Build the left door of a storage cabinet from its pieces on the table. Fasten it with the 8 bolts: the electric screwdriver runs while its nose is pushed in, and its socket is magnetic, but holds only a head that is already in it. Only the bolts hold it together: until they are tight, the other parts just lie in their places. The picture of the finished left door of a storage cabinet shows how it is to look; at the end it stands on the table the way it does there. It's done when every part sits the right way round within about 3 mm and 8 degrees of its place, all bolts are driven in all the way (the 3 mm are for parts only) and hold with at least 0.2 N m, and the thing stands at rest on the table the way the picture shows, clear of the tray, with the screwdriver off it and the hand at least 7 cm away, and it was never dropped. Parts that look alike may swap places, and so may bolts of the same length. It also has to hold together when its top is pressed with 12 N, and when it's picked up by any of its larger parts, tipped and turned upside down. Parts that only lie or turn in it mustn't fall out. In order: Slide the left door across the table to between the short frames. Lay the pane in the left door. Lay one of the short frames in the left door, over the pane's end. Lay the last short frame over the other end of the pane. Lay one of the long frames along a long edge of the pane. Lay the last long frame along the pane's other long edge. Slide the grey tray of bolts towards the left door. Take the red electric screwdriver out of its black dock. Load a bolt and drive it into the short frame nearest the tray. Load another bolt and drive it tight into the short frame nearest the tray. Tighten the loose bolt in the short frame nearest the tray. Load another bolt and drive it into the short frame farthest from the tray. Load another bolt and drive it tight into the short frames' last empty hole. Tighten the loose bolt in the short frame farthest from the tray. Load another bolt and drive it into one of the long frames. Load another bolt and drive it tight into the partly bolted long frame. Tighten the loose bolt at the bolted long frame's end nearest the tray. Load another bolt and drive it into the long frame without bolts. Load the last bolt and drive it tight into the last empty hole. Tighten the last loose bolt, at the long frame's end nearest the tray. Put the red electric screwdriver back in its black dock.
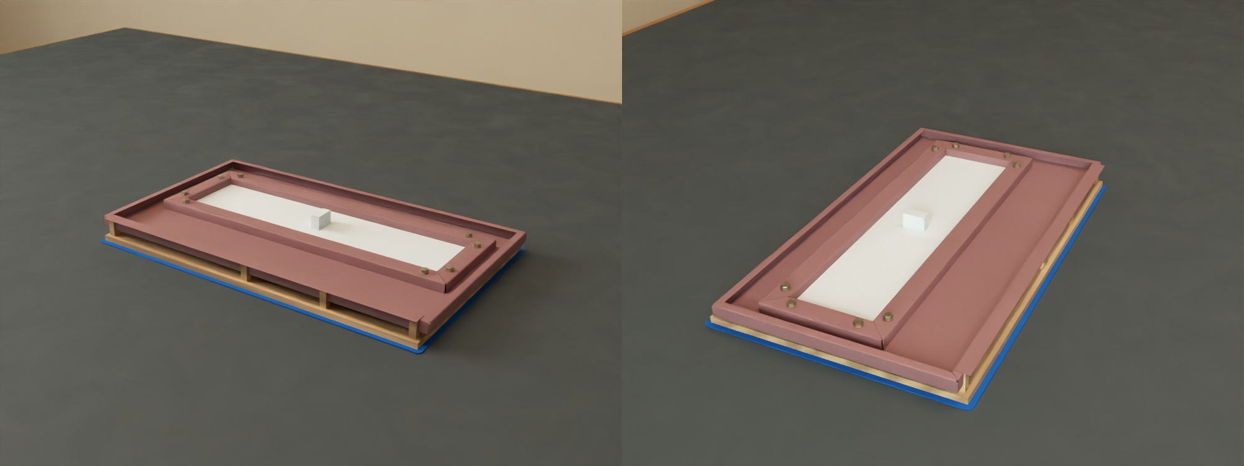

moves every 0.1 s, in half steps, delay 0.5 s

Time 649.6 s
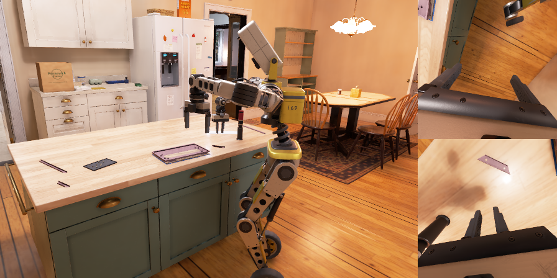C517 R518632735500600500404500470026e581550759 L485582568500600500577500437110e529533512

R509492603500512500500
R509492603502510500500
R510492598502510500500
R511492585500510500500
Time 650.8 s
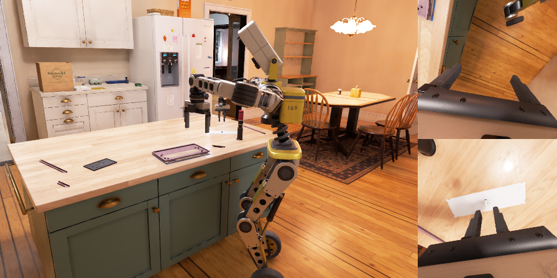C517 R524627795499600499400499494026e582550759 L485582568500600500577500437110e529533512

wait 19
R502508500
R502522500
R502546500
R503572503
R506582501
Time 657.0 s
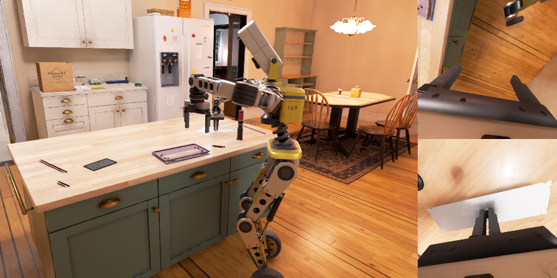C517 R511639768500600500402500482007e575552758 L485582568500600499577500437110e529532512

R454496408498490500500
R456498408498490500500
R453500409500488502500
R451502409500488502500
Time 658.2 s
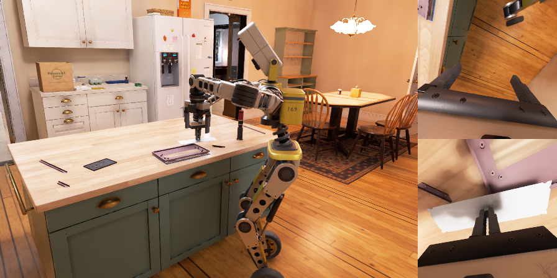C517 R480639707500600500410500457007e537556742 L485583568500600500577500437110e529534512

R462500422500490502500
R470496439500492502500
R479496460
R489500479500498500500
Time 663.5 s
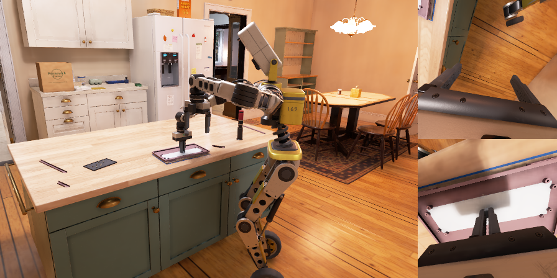C517 R459646666501600499419500442007e514565705 L485582568500600500577500437110e529534512

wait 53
R500502500500500500517
hold
hold
hold
R498498500
R498494500
R500488500
R505476503500506500500
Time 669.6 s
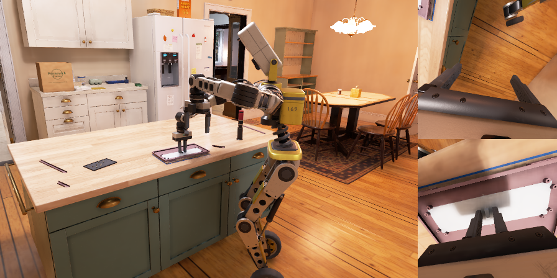C517 R459646666501600499419500442024e514566705 L485583568500600500577500437110e529534512

R512470509500514500500
R524472521500530500500
R538476530500548500506
R552486540500566500500
R558492546500578500500
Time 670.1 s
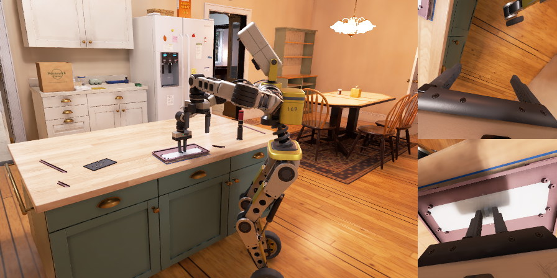C517 R459645666501600499419500442024e514565705 L485582568500600500577500437110e529534512

R564496549500584498500
R566496550500584498500
R566496550500584498500e544484561
R566496548500584498500
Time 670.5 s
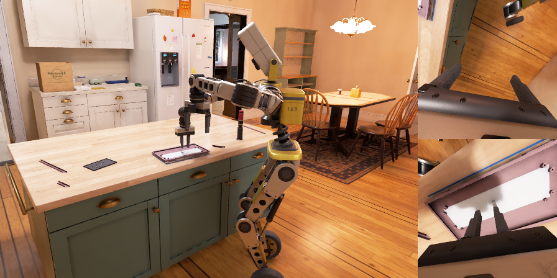C517 R464638670500600499408500462030e517560714 L485583568500600500577500437110e529534512

R566496548500584500500
R566496548500584500500
R566496548500584498500
R566496548500584498500
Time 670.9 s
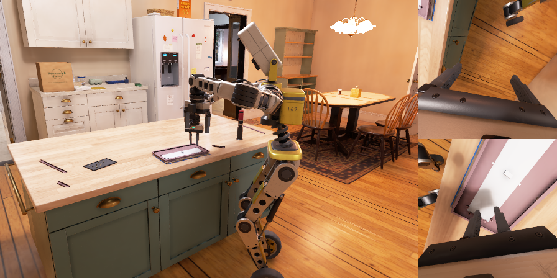C517 R478637681500600499402500522030e525557730 L485582568500600500577500437110e529534512

R566498548500584498500
R564498547500582498500e567494536
R557498542500574498500
R547498535500562500500
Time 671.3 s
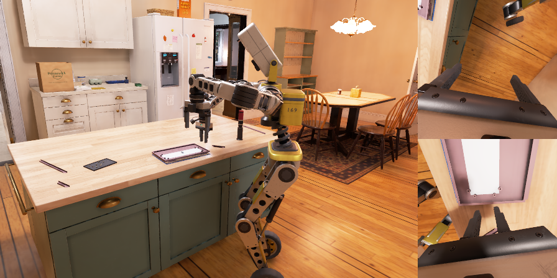C517 R493636692499600499435500576030e538555742 L485582568500600500577500437110e529534512

R533498525502542500500
R519498513500526498500
R507500504500512498500
hold
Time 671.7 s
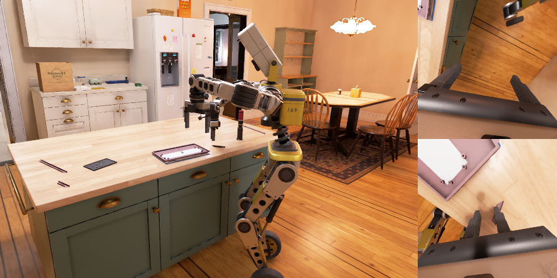C517 R507635702500600500493500600030e553555752 L485583568500600500577500437110e529535512

hold
hold
hold
R500500500
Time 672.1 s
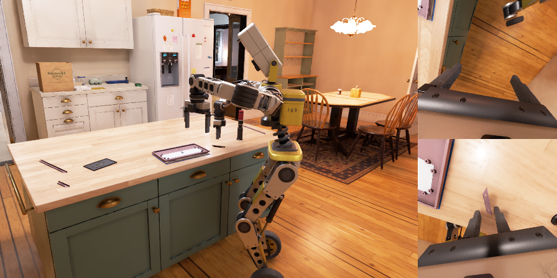C517 R515635708500600500528500596030e563555756 L485582568500600500577500437110e529535512

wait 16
R500504500
R500514498
R500528498
R501546496
R501556496
R500548498
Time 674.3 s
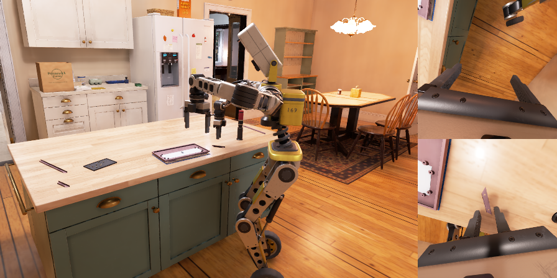C517 R515635708500600500529500596030e563555756 L485582568500600500577500437110e529535512

R500534500
R500520502
R500510502
hold
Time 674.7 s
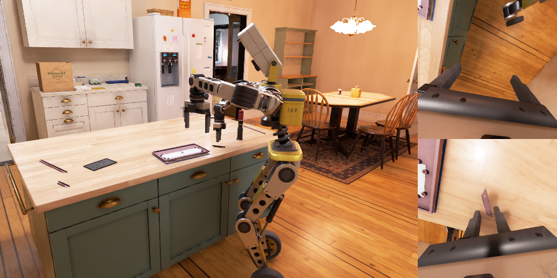C517 R515641707500600500529500596030e561557755 L485582568500600500577500437110e529535512

hold
R500500500500500500470
hold
hold
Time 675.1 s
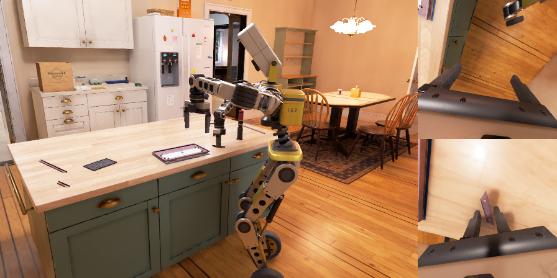C517 R515649707500600500529500596030e558560754 L485582568500600500577500437110e529535512

hold
hold
hold
hold
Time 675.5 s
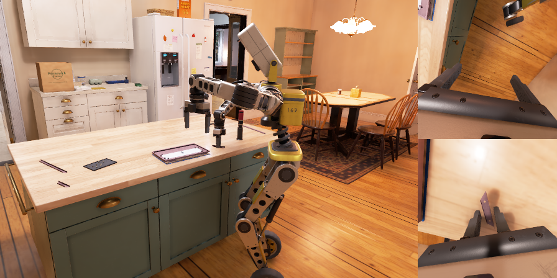C517 R515650707500600500529500596016e558560754 L485582568500600500577500437110e529535512

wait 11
R500494500
R500484500
R500468500
R500454500
R500444500
R500442498
R499454498e505478503
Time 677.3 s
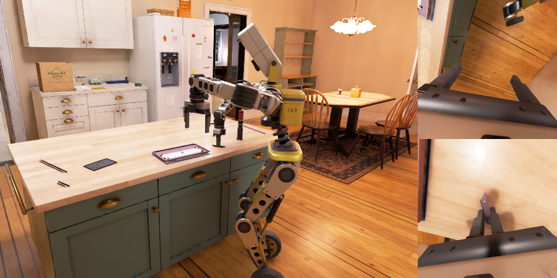C517 R515649707500600500529500596014e559560754 L485582568500600500577500437110e529535512

R498470500
R500484500
hold
R500500500
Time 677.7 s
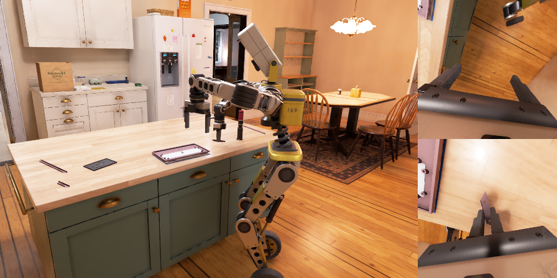C517 R515638707500600500529500596014e562557755 L485582568500600500577500437110e529535512

hold
hold
hold
B500500502
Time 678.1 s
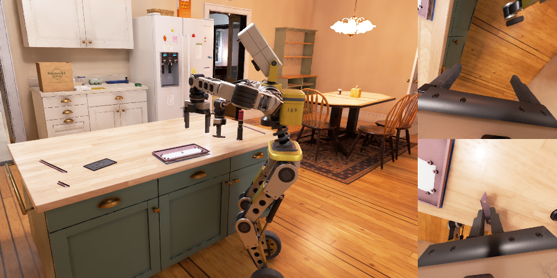C517 R515632707500600500529500596014e563554756 L485582568500600500577500437110e529534512

R497500497 L503500495500498500500 B500500508
R490500491500496500500 L507500487500496500500 B500500518
R482500483500494500500 L512500476500494500500 B500500528
R479500478500492500500 L518500470500492500500 B500500538
R479500476500492500500 L522500471500492500500 B500500548
R480500474500492500500 L522500472500492500500 B500500556
R482500475500492500500 L521500474500492500500 B500500563
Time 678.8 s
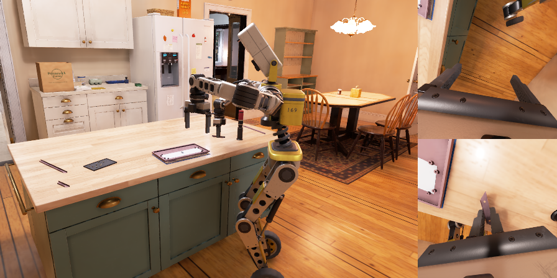C517 R514632706500600500528500596014e561554755 L485582567500600499578500438110e531535511

R485498478500492502500 L520500480500492500500 B500500568
R490498481500494502500 L519500484500494500500 B500500573
R494500484500496500500 L518500488500496500500 B500500576
R495500486500496500500 L515500491 B500500578
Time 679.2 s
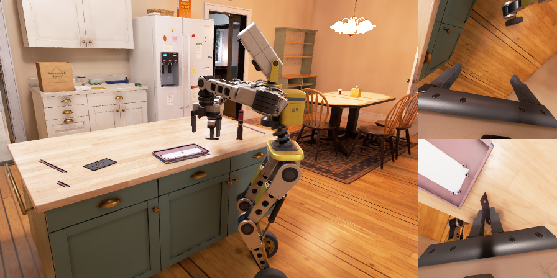C517 R502632693500600500511500599014e541554748 L497582550500600499588500452110e550538503

R496500491 L507500496500498500500 B500500578
L502500499 B500500576
R500500502 L498500501 B500500573
R500500506 L493500502 B500500569
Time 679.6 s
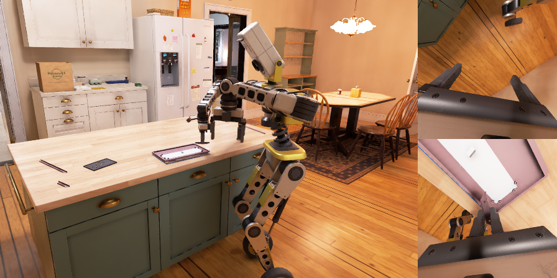C517 R488632668500600500485500599014e512555732 L520583529500600500597500477110e583542497

R501500511500502500500 L489500503500502498500 B500500564
R502500517500504500500 L484500504500504498500 B500500557
R499500520500506500500 L480500505498506500500 B500500549
R498500524500508500500 L474500506498508500500 B500500540
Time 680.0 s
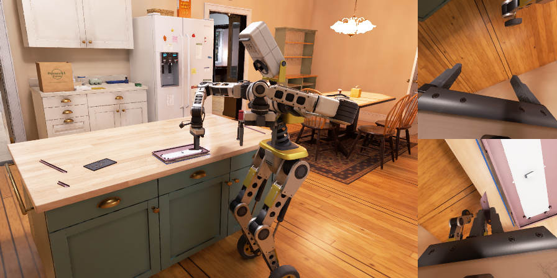C517 R481632641500600500460500592014e489555709 L548583515499600500600501502110e617544500

R499500529500508500500 L470500505500508500500 B500500530
R498502532500508500500 L466500506500508500500 B500500520
R498502532500508500500 L464498505500508500500 B500500509
R498500532500508500500 L464498505500508500500
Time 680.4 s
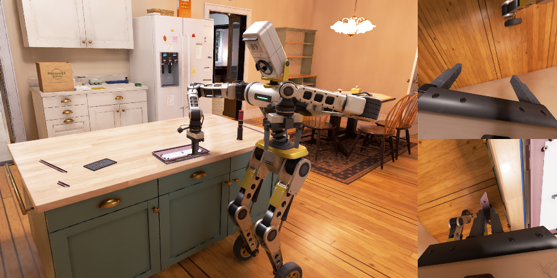C517 R480632621500600500444500583014e475555690 L568583510500600500598500520110e639542507

R497500528500508500500 L470500505500508500500
R499500518 L481500503
L491500502
R500500502
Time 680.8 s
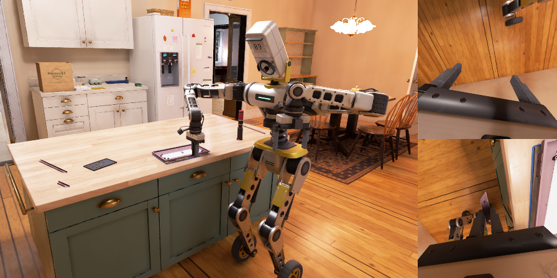C517 R481632617500600500441500581014e471555685 L574583509500600499597500524110e645538510

hold
L500500500
R500500500500502500500
hold
